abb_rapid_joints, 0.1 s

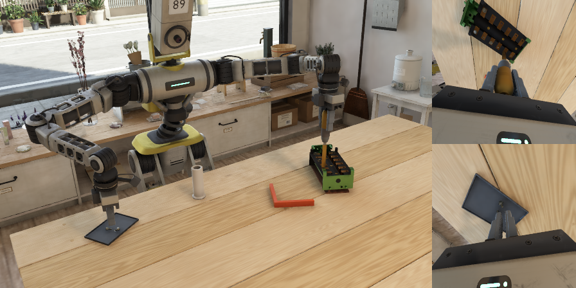R joints 60 73 -72 102 -99 87 -53, 385 -384 52, -9 -2 -100, 99 -14 -8, 8. L joints 98 52 -85 76 -88 102 108, 511 347 233, 0 -1 -100, 100 -10 0, 30. Torso joints 358. Base. Camera 1512 -602 760, -81 43 -40, 48 87 -5
T_ROB_R: MoveAbsJ [60.3,72.9,-71.8,102.5,-99.1,86.6,-52.9], vmax, fine, tool0;
T_ROB_R: g_MoveTo 8.0;
T_ROB_L: MoveAbsJ [97.7,52.2,-84.8,75.8,-87.7,101.8,108.4], vmax, fine, tool0;
T_ROB_L: g_MoveTo 29.6;
Set_torso [357.7];
Set_base [0.0,0.0,0.0];

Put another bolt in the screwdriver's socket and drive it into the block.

T_ROB_R: MoveAbsJ [60.3,72.7,-71.9,102.3,-99.2,86.6,-52.8], vmax, fine, tool0;
T_ROB_R: g_MoveTo 9.0;
T_ROB_L: MoveAbsJ [96.8,52.1,-84.7,75.4,-88.5,101.5,108.1], vmax, fine, tool0;
T_ROB_L: g_MoveTo 19.8;
Set_base [0.1,0.0,0.0];
